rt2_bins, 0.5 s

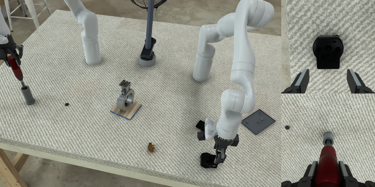R 474 -525 268, 0 1 -100, 33 -94 -1, 34. L 617 423 79, -1 0 -100, -100 -7 1, 62. Camera 1250 253 989, -69 -16 -70, -23 97 0

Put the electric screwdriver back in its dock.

0 128 128 84 128 128 128 182 128 128 128 128 128 128 71
